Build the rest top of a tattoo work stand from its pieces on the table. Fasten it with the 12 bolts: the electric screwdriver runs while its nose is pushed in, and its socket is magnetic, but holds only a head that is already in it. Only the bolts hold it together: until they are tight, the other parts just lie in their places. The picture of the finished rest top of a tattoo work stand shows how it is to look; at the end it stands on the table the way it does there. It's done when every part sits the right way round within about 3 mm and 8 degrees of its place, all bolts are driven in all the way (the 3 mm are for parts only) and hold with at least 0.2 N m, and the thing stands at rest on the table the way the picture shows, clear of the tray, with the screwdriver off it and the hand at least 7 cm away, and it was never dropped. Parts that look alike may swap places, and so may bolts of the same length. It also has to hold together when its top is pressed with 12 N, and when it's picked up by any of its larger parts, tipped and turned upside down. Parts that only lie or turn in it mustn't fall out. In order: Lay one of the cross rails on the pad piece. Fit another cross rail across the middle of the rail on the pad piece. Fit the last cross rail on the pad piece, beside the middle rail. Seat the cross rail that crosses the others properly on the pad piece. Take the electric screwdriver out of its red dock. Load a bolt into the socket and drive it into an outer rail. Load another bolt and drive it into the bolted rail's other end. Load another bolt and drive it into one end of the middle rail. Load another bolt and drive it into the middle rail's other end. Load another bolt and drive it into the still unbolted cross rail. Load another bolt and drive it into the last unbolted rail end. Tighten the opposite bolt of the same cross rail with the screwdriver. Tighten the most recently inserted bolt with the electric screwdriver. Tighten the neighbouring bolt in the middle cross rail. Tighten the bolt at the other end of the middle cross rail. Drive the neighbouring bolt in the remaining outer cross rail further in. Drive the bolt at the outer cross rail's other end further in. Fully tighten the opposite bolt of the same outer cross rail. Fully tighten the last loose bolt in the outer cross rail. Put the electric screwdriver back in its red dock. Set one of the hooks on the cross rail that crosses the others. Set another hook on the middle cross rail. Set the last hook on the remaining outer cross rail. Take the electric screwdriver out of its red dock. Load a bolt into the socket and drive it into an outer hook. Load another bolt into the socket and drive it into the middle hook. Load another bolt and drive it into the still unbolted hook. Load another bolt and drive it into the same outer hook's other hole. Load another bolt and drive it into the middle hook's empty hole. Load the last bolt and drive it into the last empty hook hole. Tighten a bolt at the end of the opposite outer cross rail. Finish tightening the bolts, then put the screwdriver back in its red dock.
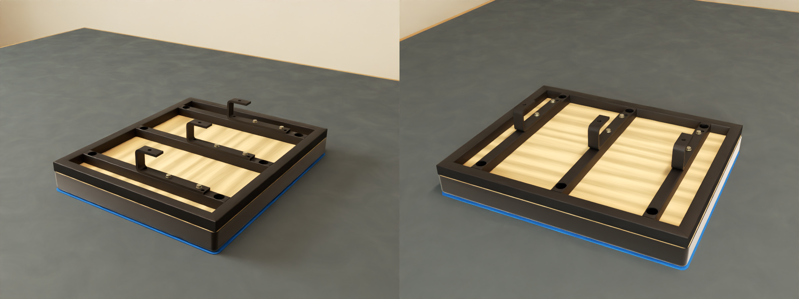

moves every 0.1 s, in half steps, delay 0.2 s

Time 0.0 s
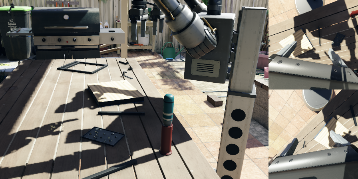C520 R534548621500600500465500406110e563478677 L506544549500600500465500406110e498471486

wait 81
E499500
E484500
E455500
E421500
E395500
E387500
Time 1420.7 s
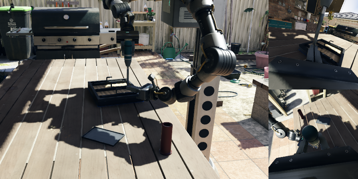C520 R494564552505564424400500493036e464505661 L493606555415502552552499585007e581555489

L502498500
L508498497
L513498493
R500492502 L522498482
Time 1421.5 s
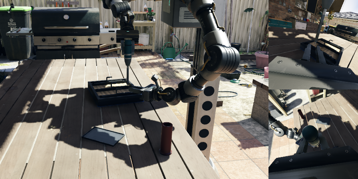C520 R494563554505564424400500493036e463503663 L499605549415502552552499585032e584551485

R471496589 L514480440
R466500604 L507484455
R465500608 L505488471
R467500610e502492618
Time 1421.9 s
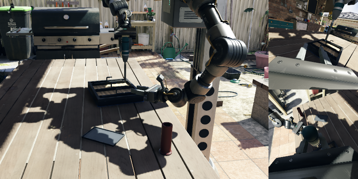C520 R488562570505564424400500493036e461502680 L502602538415502552552499585040e585543480

R467500612
R465502612
R463502612
R463502614e534486619
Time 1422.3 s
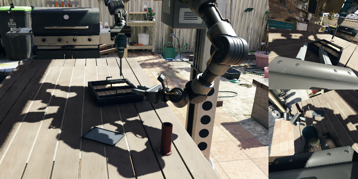C520 R482562592505564424400500493036e462501704 L503601536415502552552499585040e586543479

R465500612
R465500610
R468506602
R474518583
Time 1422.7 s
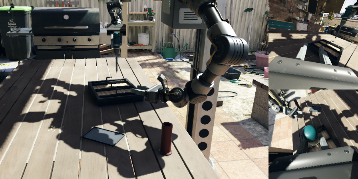C520 R475562614505564424400500493036e470499727 L503601536415502552552499585040e586543478

R482532560e529506545
R489548533
R496556517 L500500498
R498552504
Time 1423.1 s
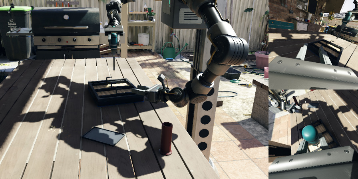C520 R470568627505564423400500493036e477500737 L503601536415502552552500585040e586543478

R500542502
R500526500
R502514502
R500504500
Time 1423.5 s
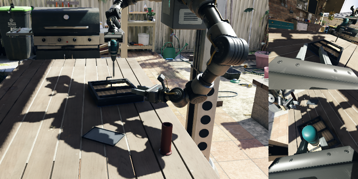C520 R470577627505564424400500493036e477507737 L503601536415502552552499585040e586543478

hold
hold
hold
hold
hold
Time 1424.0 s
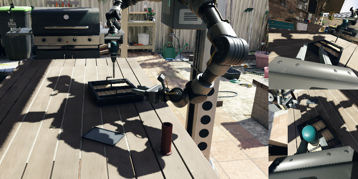C520 R470578627505564424400500493036e477507737 L503601536415502552552499585040e586543478

hold
hold
hold
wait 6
R500502502
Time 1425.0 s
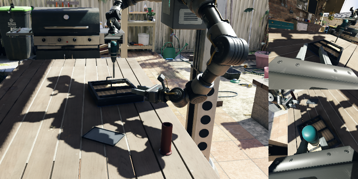C520 R470578627505564424400500493036e477507736 L503601536415502552552499585040e586543478

R500510502
R500514500
R502512500
R502506500
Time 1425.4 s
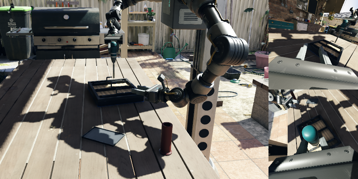C520 R470579627505564424400500493036e477508736 L503601536415502552552499585040e586543478

R500506500
hold
hold
hold
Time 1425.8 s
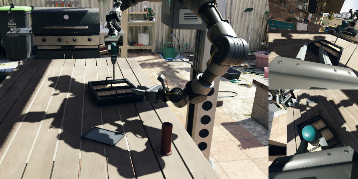C520 R470581627505564423400500493036e477509736 L503601536415502552552499585040e586543478

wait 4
R502500500
R502504500
R502506500
R500508502
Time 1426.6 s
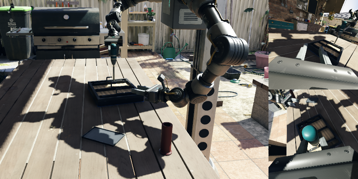C520 R470582627505564424400500493036e477509736 L503601536415502552552499585040e586543478

R500510502
R500514502
R500514500
R500512500
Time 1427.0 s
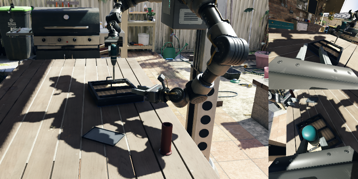C520 R470583627505564423400500493036e478511736 L503601536415502552552499585040e586543478

hold
hold
hold
R500510500
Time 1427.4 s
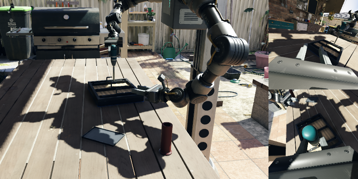C520 R470583627505564423400500493036e477511736 L503601536415502552552499585040e586543478

hold
R502510500
hold
hold
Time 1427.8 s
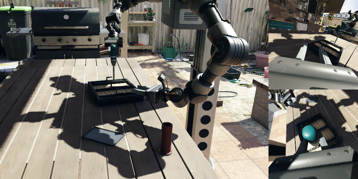C520 R470583627505564423400500493036e477511736 L503601536415502552552500585040e586543478

R500510500
hold
hold
R502510500
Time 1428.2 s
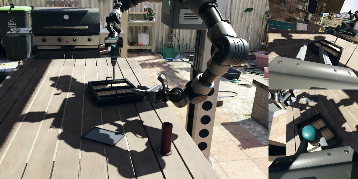C520 R470583627505564423400500493036e477511736 L503601536415502552552500585040e586543478

hold
hold
R500506500
R500498500
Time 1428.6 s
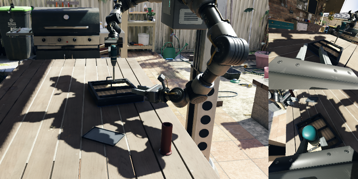C520 R470584627505564424400500493036e477511736 L503601536415502552552499585040e586543478

R500490500
R502496500
hold
R500502500
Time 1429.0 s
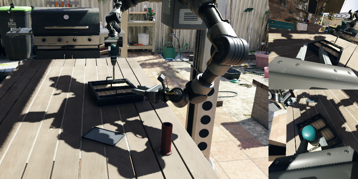C520 R470583627505564424400500493036e477511736 L503601536415502552552499585040e586543478

hold
hold
hold
hold
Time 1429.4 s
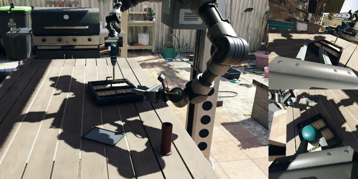C520 R470583627505564424400500493036e477511736 L503601536415502552552499585040e586543478

hold
hold
hold
hold
